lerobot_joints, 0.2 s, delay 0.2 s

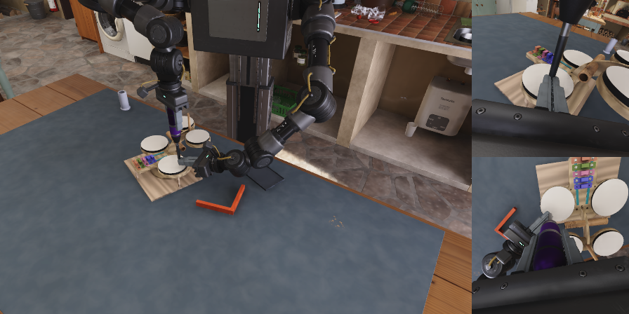R joints 105 13 -113 104 -68 10 33, 496 -107 253, 0 0 -100, -55 -84 0, 35. L joints 60 13 -115 67 13 32 -118, 498 -97 101, -8 -97 -23, -100 8 0, 1. Torso joints 810. Camera 1305 314 823, -76 -20 -62, -26 96 0
{"right_j1.pos": 105.1, "right_j2.pos": 13.4, "right_j3.pos": -113.3, "right_j4.pos": 103.7, "right_j5.pos": -67.6, "right_j6.pos": 9.9, "right_j7.pos": 32.5, "right_grip.pos": 32, "left_j1.pos": 60.1, "left_j2.pos": 13.1, "left_j3.pos": -115.3, "left_j4.pos": 67.1, "left_j5.pos": 13.2, "left_j6.pos": 32.4, "left_j7.pos": -118.0, "left_grip.pos": 1, "t1.pos": 809.6}

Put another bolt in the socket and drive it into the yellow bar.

{"right_j1.pos": 105.2, "right_j2.pos": 13.5, "right_j3.pos": -113.2, "right_j4.pos": 103.8, "right_j5.pos": -67.6, "right_j6.pos": 9.9, "right_j7.pos": 32.6, "right_grip.pos": 23, "left_j1.pos": 60.1, "left_j2.pos": 13.1, "left_j3.pos": -115.4, "left_j4.pos": 67.2, "left_j5.pos": 13.2, "left_j6.pos": 32.3, "left_j7.pos": -118.0, "left_grip.pos": 8, "t1.pos": 809.7}
